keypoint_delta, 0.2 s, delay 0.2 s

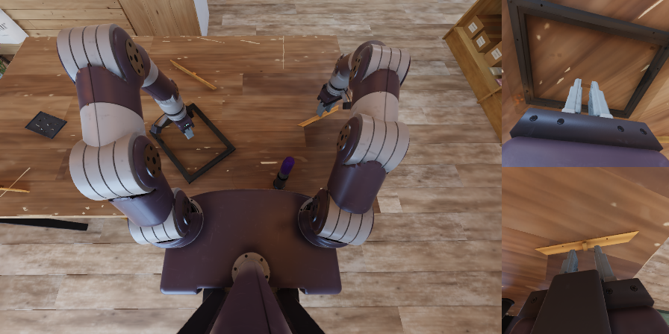R 312 693 541, -1 100 0, 88 0 48, 34. L -248 670 415, 0 100 0, -65 0 76, 17. Base. Head 0 68. Camera 743, 0 93 37, 100 0 0

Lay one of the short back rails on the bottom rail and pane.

R500500500 L501513502512501487489501513 B500500500
